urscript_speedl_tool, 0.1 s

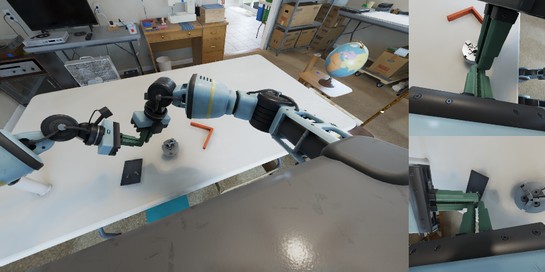R -223 412 293, -50 84 -21, 60 51 61, 7. L -246 426 289, 65 71 27, 38 0 -92, 4. Base. Head -20 53. Camera 578, 0 80 60, 100 0 0

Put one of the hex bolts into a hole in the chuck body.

speedl(in_tool([0.000, 0.000, 0.000, 0.00, 0.00, 0.00]), a=5) # right
rq_move(254) # right
speedl(in_tool([0.000, 0.000, 0.000, 0.00, 0.00, 0.00]), a=5) # left
rq_move(211) # left
set_base([0.000, 0.000, 0.00])
set_head([0.00, 0.00])
